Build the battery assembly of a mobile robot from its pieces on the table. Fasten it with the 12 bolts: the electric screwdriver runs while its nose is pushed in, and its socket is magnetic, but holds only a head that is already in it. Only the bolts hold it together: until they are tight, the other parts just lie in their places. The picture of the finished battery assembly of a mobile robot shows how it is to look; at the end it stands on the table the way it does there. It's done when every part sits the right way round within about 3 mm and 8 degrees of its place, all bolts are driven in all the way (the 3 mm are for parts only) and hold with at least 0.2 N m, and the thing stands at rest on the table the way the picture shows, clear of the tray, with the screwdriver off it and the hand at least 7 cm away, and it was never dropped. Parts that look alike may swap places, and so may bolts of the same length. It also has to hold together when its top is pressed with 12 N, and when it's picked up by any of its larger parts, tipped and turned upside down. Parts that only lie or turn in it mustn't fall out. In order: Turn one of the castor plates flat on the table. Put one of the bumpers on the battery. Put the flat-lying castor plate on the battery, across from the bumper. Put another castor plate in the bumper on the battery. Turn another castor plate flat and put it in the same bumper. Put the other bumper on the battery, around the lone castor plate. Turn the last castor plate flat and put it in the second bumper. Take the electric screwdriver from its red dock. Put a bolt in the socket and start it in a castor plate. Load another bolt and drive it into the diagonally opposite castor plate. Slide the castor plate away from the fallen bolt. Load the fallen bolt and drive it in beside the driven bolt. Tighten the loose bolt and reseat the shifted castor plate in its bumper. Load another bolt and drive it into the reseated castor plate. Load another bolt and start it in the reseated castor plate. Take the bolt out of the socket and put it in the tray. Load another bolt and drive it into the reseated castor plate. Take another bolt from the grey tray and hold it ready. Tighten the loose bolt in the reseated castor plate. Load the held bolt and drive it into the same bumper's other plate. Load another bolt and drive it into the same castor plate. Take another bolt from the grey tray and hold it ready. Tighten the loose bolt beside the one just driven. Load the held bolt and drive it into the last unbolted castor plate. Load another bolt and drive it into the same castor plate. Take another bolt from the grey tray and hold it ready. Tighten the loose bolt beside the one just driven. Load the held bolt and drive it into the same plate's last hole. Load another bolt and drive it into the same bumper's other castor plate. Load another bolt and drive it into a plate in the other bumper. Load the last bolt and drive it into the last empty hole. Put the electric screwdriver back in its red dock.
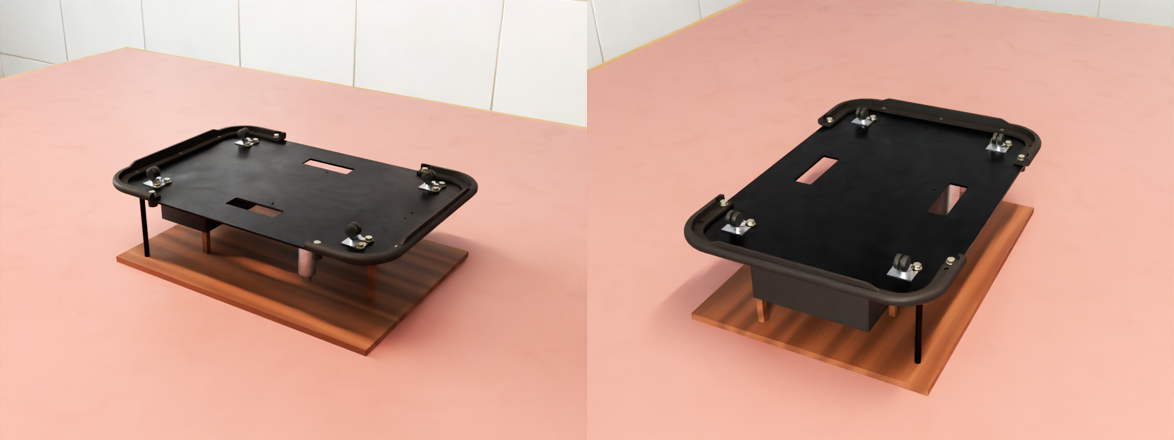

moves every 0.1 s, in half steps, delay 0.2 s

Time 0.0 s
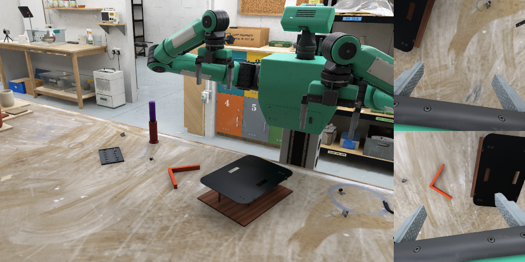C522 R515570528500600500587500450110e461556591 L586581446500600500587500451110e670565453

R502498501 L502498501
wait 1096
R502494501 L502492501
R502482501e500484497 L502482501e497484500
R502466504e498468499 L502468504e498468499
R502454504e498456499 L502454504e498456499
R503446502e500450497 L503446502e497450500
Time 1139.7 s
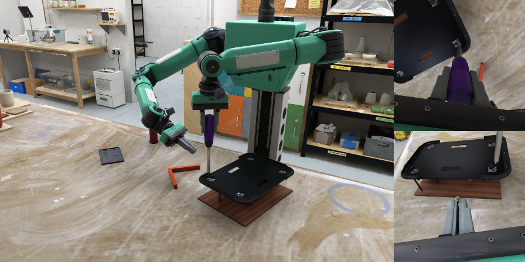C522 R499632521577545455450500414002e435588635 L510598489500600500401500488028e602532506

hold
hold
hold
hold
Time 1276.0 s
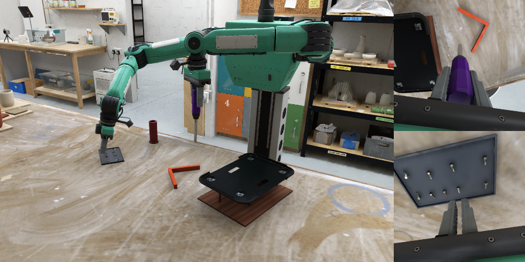C522 R397655564476597491534500406008e424565654 L501586522502600500451500587028e593527510

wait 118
R503500502
R504502501
R504508498
R505514496
R504516498
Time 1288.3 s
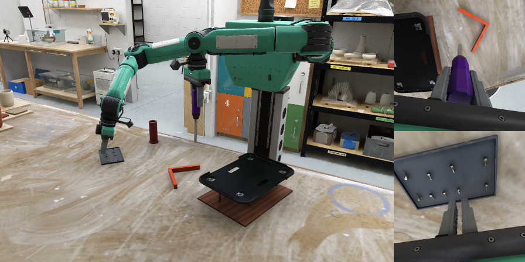C522 R397655564476597491534500406008e424566654 L501586522502600500451500587028e593527510

R503514500500498500500
R503512502
R503508502
R503504500
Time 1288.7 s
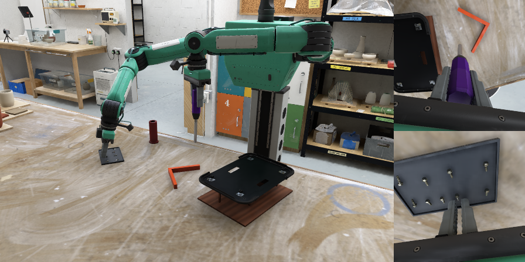C522 R397660563476597491535500406008e425567652 L501586522502600500451500587028e593527510

R503502500
hold
R504500501500500500497
hold
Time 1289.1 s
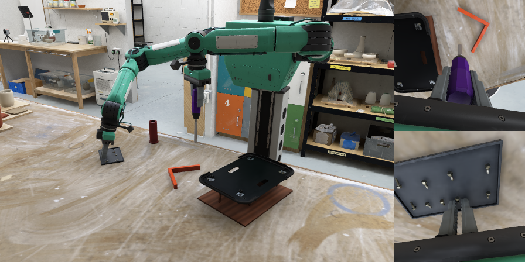C522 R397661563476597491535500406008e425568652 L501586522502600500451500587028e593527510

hold
R503500500500500500497
hold
hold
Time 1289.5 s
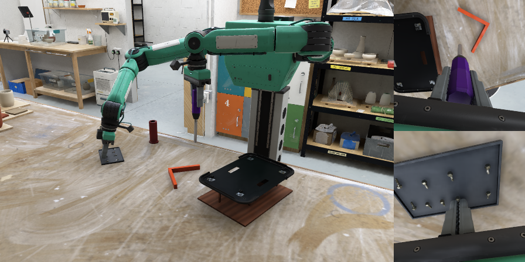C522 R398661563476597491535500406002e425568652 L501586522502600500451500587028e592527510

R503500500499500502506
hold
hold
hold
hold
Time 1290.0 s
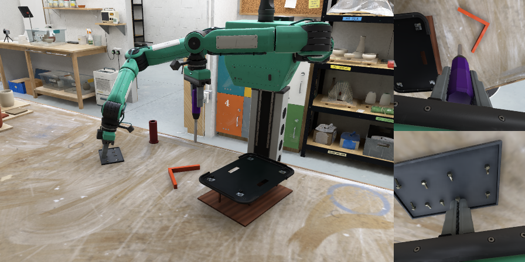C522 R398661563475596491535500406002e425568652 L501586522502600500451500587028e592527510

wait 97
R504498501
R504494501
R504486501
R504476501
R511470498501502496500
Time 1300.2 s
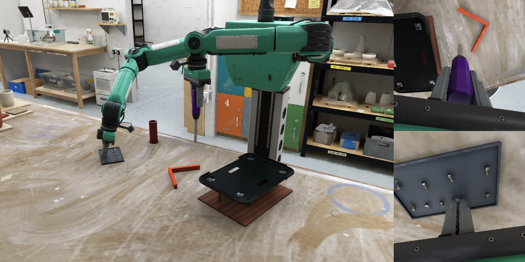C522 R398660563475596491535500406002e425568652 L501586522502600501451500587028e592527510

R522468494502504491500
R537466487504508488500
R552466484506512482500
R568470478506516475500
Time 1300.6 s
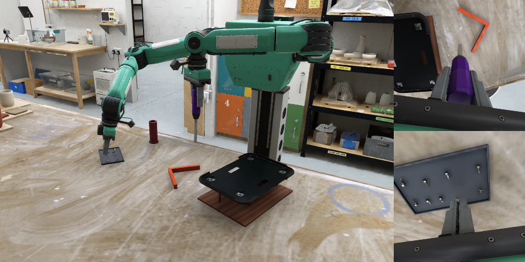C522 R401654562479598492533499405002e424566653 L501586522502600500451500587028e593527510

R584478470507520470500e507500458
R594480467507522468500
R599476464506524462500
R601478465504524461500
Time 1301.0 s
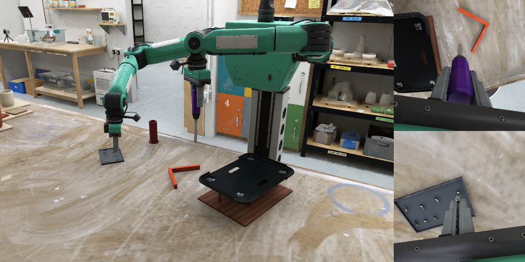C522 R417649556498600498520499402002e425565647 L501586522502600500451501587028e593527510

R602482463503524462500
R605480463501524461500
R606476461500524460500
R606476461497524460500
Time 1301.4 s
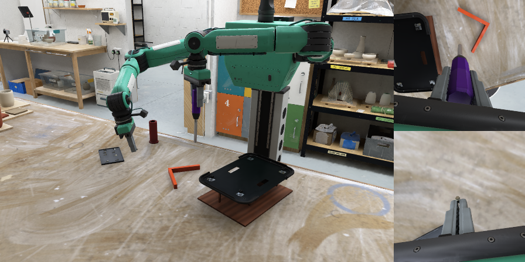C522 R438645548526596499501499400002e427568640 L501586522502600500451500587028e592527510

R604476460494526461500e511526486
R605478459491526461500
R605478456490524463500
R605478456490524463500
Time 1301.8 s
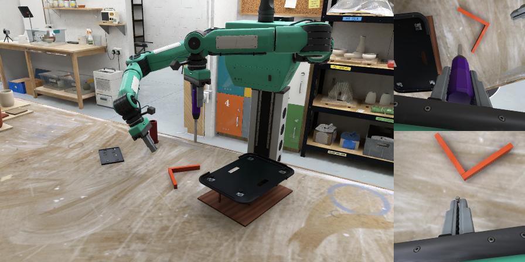C522 R461640539552585490482499402002e429573637 L501586522502600500451500587028e592527510

R599476457487524463500
R590478459486524465500
R581480461487524468500
R571482465487520473500e519536494
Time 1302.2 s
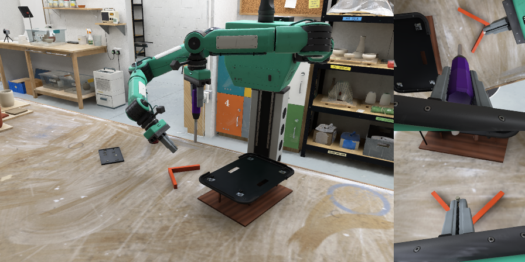C522 R482636530570566473464499407002e432581636 L501586522502600501451500587028e592527510

R559484474488514479500
R541488481491512486500
R528492489496508489500
R518494493498504493500
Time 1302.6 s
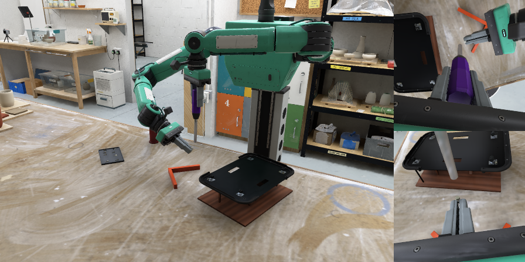C522 R496632523576549458452500412002e436589636 L501586522502600500451500587028e592527510

hold
hold
hold
hold
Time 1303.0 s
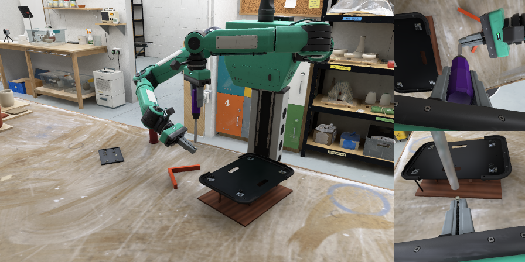C522 R499632521577545455450501414002e437592636 L501586522502600500451500587028e592527510

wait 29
L503496502500496500500
L503494502500492500500
L503494502500486500500
L503496500500482500500
L502496501501480498500
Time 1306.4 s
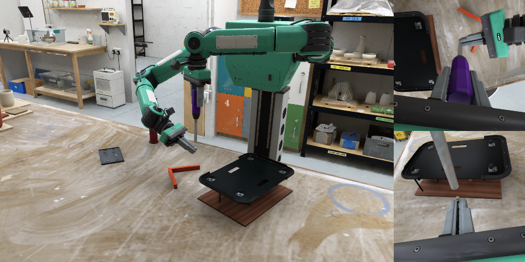C522 R499632521577545455450501414002e437592636 L501586522502600501448500585028e592527511

L503496502501480498500
L503496502501480498500
L503496502501482498500
L502496501500488500500
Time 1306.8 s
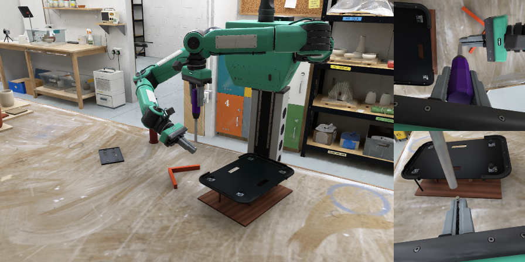C522 R499632521577545455450501414002e437592636 L501586522503600502436500577028e592526511

L503496500500492500500
hold
hold
hold
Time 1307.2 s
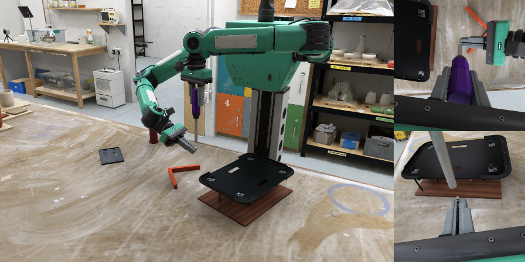C522 R499632521577545455450501414002e437592636 L500586522503600503429501570028e592526511

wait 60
L502498501
L500502503
L500508503
L502514501
L502516501
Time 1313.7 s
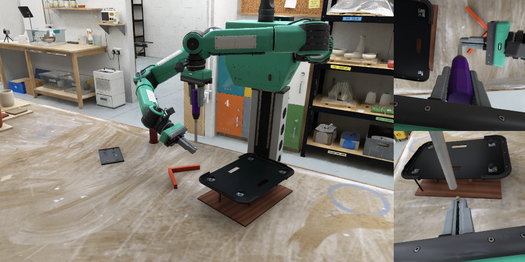C522 R499632521577545455450501414002e437592636 L500586522503600503429501570028e591526511

L500516503
L500512503
L502506501
L503500500
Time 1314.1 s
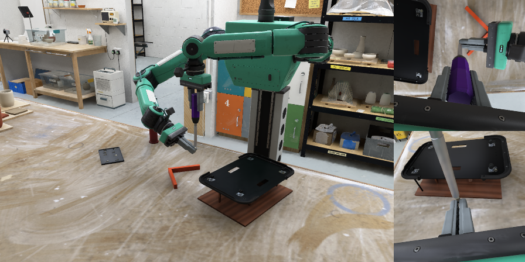C522 R499632521577545455450501414002e437592636 L500591522504600503429501570028e591528511

L503500500
L503500500500508500500
L504500501500522500500
L506500502500530500500
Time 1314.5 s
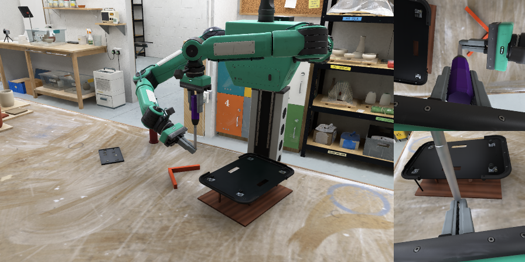C522 R499632521577545455450501414002e437592636 L500592522503600503429501570028e590529511

L506500502500532500500
L504498501500532500500
L503498500502532501500
L503498500502534501500
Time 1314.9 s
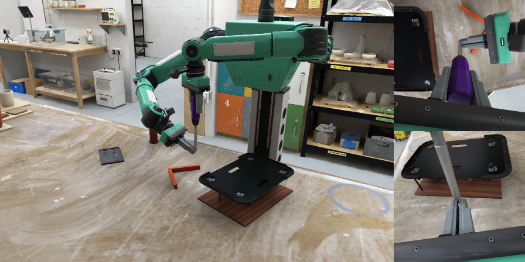C522 R499632521577546455450501414002e437592636 L500592522504600502446501584028e590530511

L504498501500532500500
L503498502500532500500
L503498502500532500500
L503498502500532500500
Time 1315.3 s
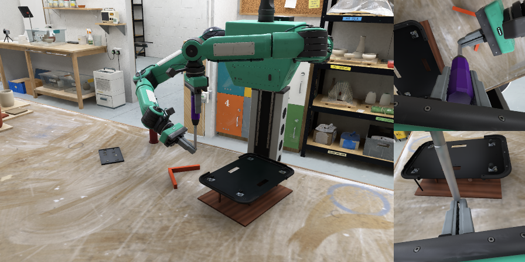C522 R499632521577545455450501414002e437592636 L500592522504600501469500595028e590531511

L503498500500532500500
L504498498502532501500
L503498500500532503500e500500500
L503498500499532502500
